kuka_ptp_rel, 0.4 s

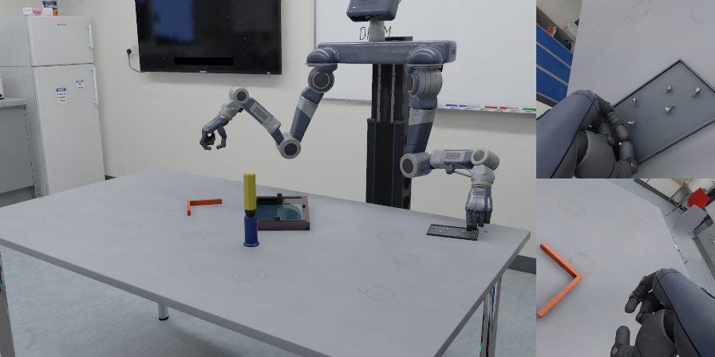R joints 59 30 -20 105 12 -96 2, 423 -489 188, 0 0 -100, 82 -57 -1, 8, tips 17 30 107, 18 63 108, 7 43 74, -10 40 66, -21 39 60. L joints 47 0 21 99 31 -80 -55, 299 465 7, -1 -4 -100, -98 -21 2, 0, tips 18 -37 106, 19 -54 108, 7 -44 68, -10 -40 61, -21 -40 55. Torso joints 586. Base. Camera 1988 941 602, -78 -58 -24, -59 80 -2

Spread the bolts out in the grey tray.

L: PTP_REL {A1 0.26, A2 0.53, A3 0.54, A4 -2.17, A5 5.59, A6 -5.79, A7 4.07}
L: GRIP(0.2)
L: SET_middle({middle_x 0.0, middle_y 0.0, middle_z -1.3})
L: SET_ring({ring_x 0.0, ring_y -1.0, ring_z -1.6})
L: SET_little({little_x -0.2, little_y -0.5, little_z -1.1})
